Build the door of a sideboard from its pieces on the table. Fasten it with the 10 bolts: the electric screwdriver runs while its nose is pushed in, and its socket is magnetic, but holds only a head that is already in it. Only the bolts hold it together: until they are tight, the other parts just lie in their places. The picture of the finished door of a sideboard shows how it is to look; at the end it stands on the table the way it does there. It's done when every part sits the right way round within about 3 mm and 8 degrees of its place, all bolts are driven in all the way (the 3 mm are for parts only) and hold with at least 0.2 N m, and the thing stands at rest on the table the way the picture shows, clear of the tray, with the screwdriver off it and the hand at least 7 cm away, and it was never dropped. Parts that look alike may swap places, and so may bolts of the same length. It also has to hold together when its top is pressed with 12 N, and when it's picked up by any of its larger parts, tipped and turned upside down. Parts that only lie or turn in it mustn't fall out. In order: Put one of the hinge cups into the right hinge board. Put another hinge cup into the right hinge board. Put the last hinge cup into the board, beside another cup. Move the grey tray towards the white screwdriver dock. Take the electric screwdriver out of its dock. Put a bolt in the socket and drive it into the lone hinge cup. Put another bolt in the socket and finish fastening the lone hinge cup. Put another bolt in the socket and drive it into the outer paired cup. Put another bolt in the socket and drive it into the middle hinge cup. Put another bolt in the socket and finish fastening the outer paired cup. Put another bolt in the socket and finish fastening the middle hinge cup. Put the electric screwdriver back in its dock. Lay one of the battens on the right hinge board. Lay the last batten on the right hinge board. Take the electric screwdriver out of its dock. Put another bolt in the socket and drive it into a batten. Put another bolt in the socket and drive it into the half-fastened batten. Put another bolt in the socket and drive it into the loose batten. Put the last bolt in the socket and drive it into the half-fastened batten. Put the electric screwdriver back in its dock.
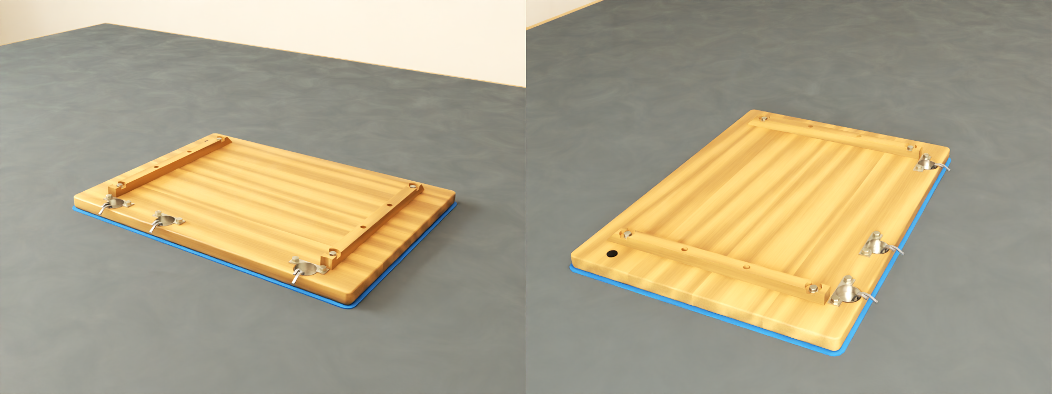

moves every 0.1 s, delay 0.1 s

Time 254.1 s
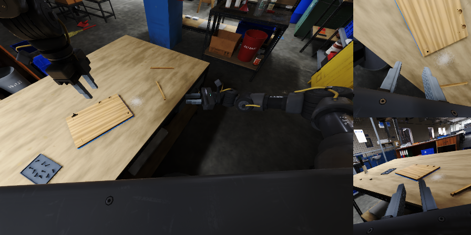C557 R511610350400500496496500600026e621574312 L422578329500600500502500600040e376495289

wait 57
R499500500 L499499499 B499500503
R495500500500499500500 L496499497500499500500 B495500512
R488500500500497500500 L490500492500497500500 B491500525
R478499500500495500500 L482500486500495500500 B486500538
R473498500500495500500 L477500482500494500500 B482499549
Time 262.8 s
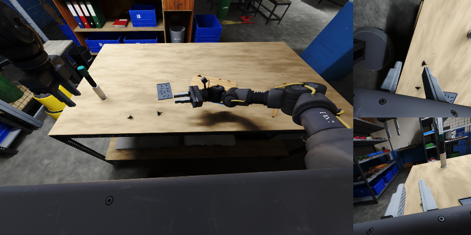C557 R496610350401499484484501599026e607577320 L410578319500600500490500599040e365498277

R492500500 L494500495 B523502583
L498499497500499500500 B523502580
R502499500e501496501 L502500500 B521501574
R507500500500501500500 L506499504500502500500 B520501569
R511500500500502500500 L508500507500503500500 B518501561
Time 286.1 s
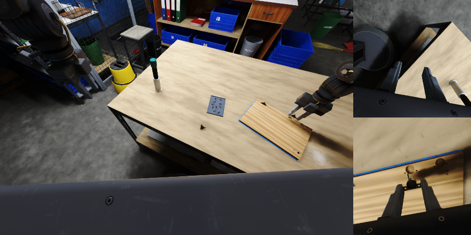C557 R658633338498600497570500428032e648540284 L422578329499600500501500600040e377495289

R507513506496500504500
R504512503
R502508501499500501500
R500505500
R500504500
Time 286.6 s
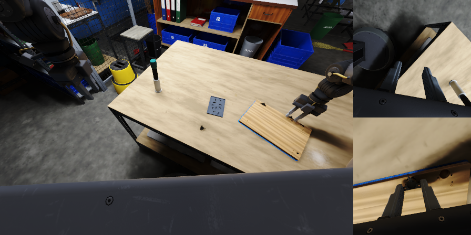C557 R661640340492599491570500429032e642547294 L422579329499600500501500600040e376496289

hold
R500502500
R500501500
hold
hold
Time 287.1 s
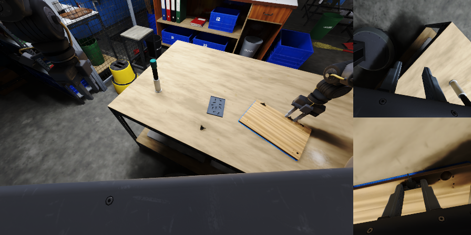C557 R661641340492599491570500429032e642547295 L422579329499600500501500600040e376496289

R501501501501500499500
R501501501502500498500
R501501501503500497500
R501501501504500496500
R501501501505500495500
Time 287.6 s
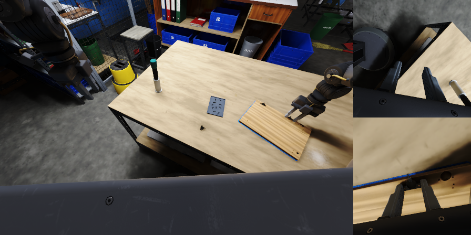C557 R661641340495600494570499429032e643547293 L422579329499600500501500600040e377496289

R501501501505500495500
R501501501505500496500
R501502501504500497500
R501502501503500498500
R501502501502500498500
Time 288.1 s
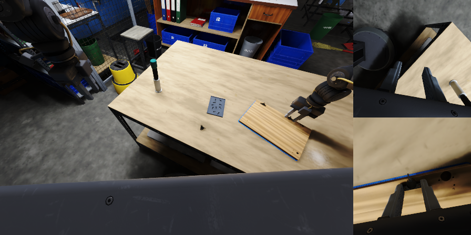C557 R661641340502600501570500429032e648546286 L422579329499600500501500600040e377496290

hold
R501502501500500500500
R501502501499500501500
R501502500499500501500
R501502500499500501500
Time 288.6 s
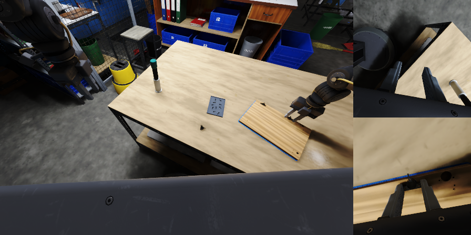C557 R661642340502600501570500429032e648546285 L422579329499600500501500600040e377496290

R500502500499500501500e498505503
R500502500499500501500 Le501503498
Re499503501
Le502506495
Re499496502
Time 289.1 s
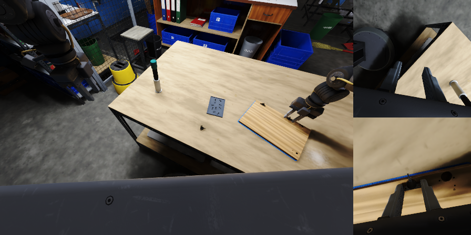C557 R661644340500600500570500428032e648550286 L422581329499600500501500600040e376497290

Le502506496
Re499496502
Le502506496
Re499496502
Le502506496
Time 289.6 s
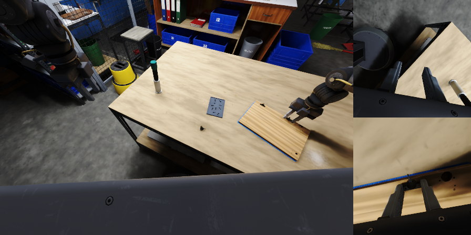C557 R661643340500600500570500429032e648549286 L422581329499600500501500600040e376497290

Re499496502
Le502506496
Re499496501
Le502506495
Re499496502
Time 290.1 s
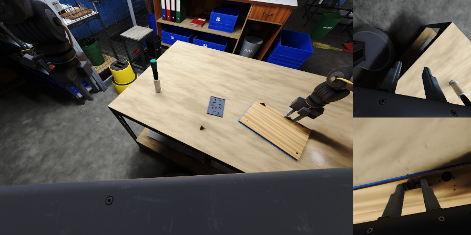C557 R661643340500600500570500429032e647549286 L422580329499600500501500600040e376497290

Le502504497
Re499496502
Le501505497
Re499497502
Le502505497
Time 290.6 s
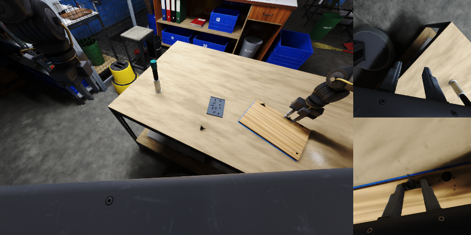C557 R661642340500600500570500429032e647548286 L422580329499600500501500600040e376495290

Re499496501
Le502505497
Re499496502
Le501504498
Re499497502
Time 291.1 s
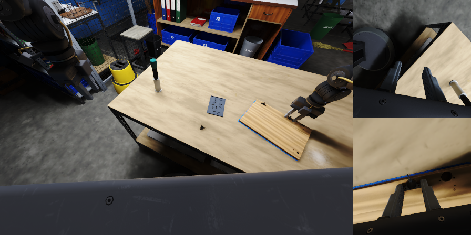C557 R661642340500600500570500429032e648549286 L422580329499600500501500600040e377497289

Le501504498
Re499496502
R501500500500500500514
R501500500500500500508
hold
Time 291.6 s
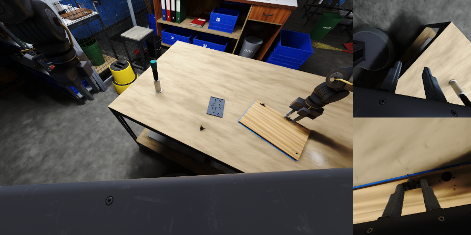C557 R661643340500600500570500429042e647549286 L422581329499600500501500600040e376497290

R500500500
hold
hold
R500499500
R501497501
R501494502500500500472
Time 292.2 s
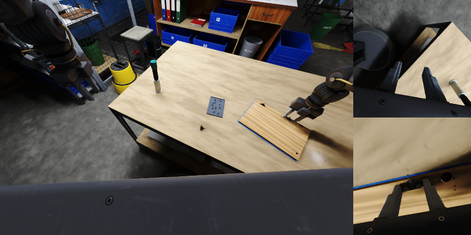C557 R661643340500600500570500429040e647549286 L422581329499600500501500600040e376497290

R502493502
R502494502
R502497501
hold
R500502500
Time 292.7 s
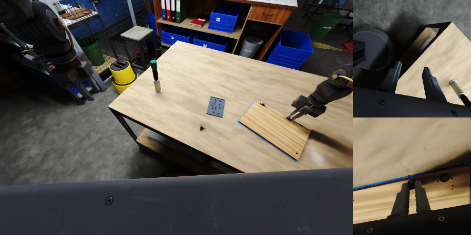C557 R662641341500600500570500429012e647548286 L422581329499600500501500600040e376497290

R500504500
R500505500
R500505500
R500504500
R500504500
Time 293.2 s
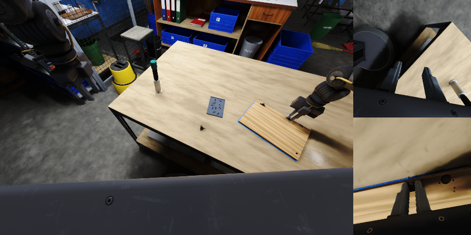C557 R662643341500600500570500429012e647549287 L422581329499600500501500600040e376497290

R500505500
hold
hold
hold
hold
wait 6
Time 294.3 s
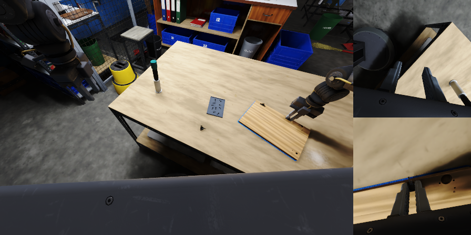C557 R662643341500600500570500429012e647549288 L422581329499600500501500600040e377497290

hold
hold
hold
hold
hold
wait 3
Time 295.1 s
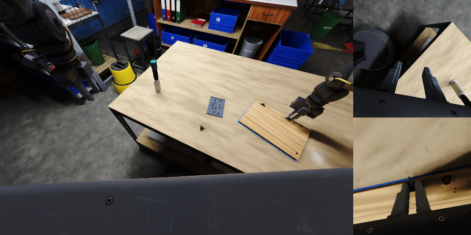C557 R662643341500600500570500429012e647549287 L422581329499600500501500600040e376497290

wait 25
R500499500
R500494499500500500528
R498485498
R496478496
R495477495
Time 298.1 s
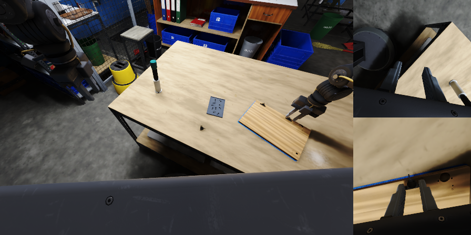C557 R661638340500600500570500429040e648547285 L422580329499600500501500600040e376497290

R495481494
R496489496
hold
hold
hold
hold
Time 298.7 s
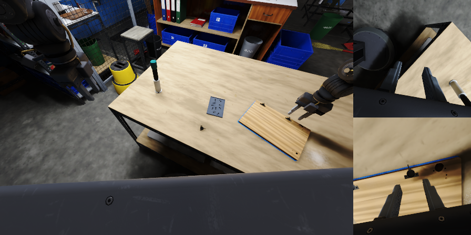C557 R660633339500600500570500429040e649545282 L422581329499600500501500600040e376497290

hold
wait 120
R498500500500500500514
R493499499500502500500
R484498498500504500500
R473497497500506500500
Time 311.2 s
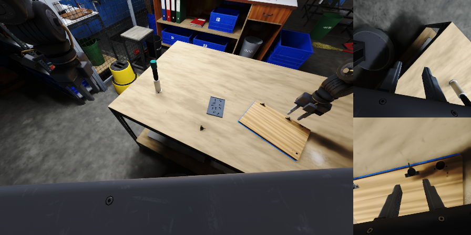C557 R658633339500600500569500427047e649545282 L422581329499600500501500600040e376497290

R462496497500508500500
R452495497500511500500
R447494496500512501500e498495504
R444494495500513501500e496490508 Le500500500
R444494495500513501500
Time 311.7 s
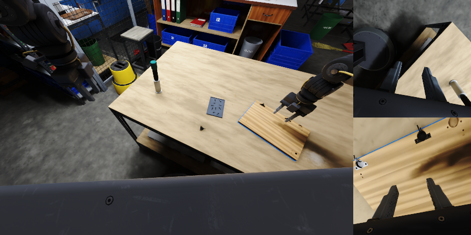C557 R636633337500600500556500417054e650546281 L422582329499600500501500600040e376498290

R444495494499513500500
R444492495500513500500e488488520
R444494494499513501500
R445494495500512501500e483488526
R444497495500512501500
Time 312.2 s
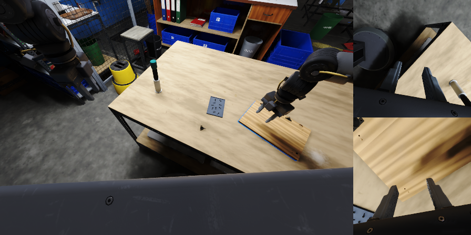C557 R606628334501600500534500406054e643539292 L422581329499600500501500600040e376497290

R444499495500513501500
R444502495499513501500
R444502495499513500500e467496536
R443503495500513500500
R443503494500513500500
